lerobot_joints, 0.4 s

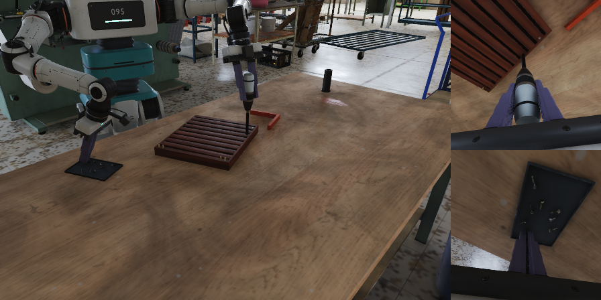R joints 74 25 -91 67 -102 103 -4, 479 -246 24, -29 -31 -90, 74 -67 0, 2. L joints 100 46 -101 84 -96 72 -141, 614 289 182, 34 1 -94, 0 100 0, 37. Torso joints 338. Base. Camera 1524 -322 559, -77 44 -47, 49 87 0
{"right_j1.pos": 74.3, "right_j2.pos": 24.7, "right_j3.pos": -90.6, "right_j4.pos": 67.3, "right_j5.pos": -102.1, "right_j6.pos": 103.0, "right_j7.pos": -3.8, "right_grip.pos": 1, "left_j1.pos": 99.6, "left_j2.pos": 46.3, "left_j3.pos": -100.6, "left_j4.pos": 84.1, "left_j5.pos": -95.8, "left_j6.pos": 71.6, "left_j7.pos": -140.6, "left_grip.pos": 29, "t1.pos": 338.3, "forward.pos": 0.0, "left.pos": 0.0, "turn_left.pos": 0.0}

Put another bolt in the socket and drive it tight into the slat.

{"right_j1.pos": 74.0, "right_j2.pos": 24.6, "right_j3.pos": -90.8, "right_j4.pos": 67.0, "right_j5.pos": -102.3, "right_j6.pos": 102.6, "right_j7.pos": -3.9, "right_grip.pos": 13, "left_j1.pos": 99.2, "left_j2.pos": 46.3, "left_j3.pos": -100.8, "left_j4.pos": 84.1, "left_j5.pos": -95.9, "left_j6.pos": 71.2, "left_j7.pos": -140.6, "left_grip.pos": 0, "t1.pos": 338.1, "forward.pos": 0.0, "left.pos": 0.0, "turn_left.pos": 0.0}
